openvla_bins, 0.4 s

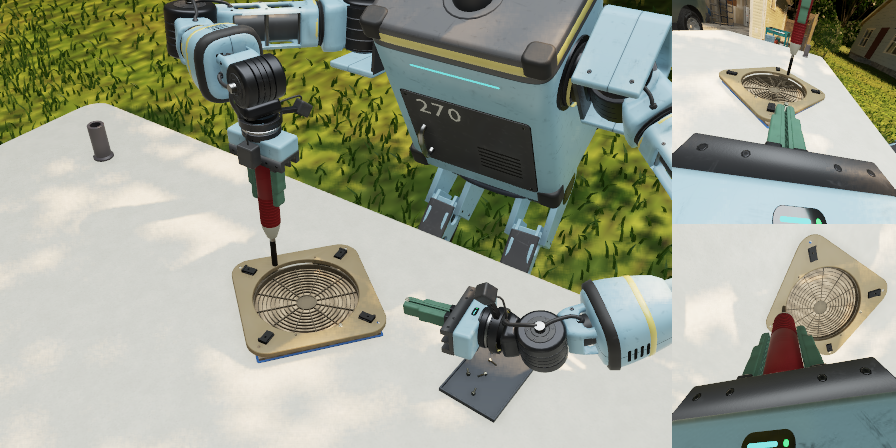R -115 -51 1143, 2 79 61, 81 34 -48, 36. L 123 133 1081, -84 -18 51, 52 -52 68, 2. Base. Camera 837, -2 -80 -61

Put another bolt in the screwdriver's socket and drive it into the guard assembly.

128 128 128 128 128 128 59 122 126 131 132 135 142 0 128 128 128
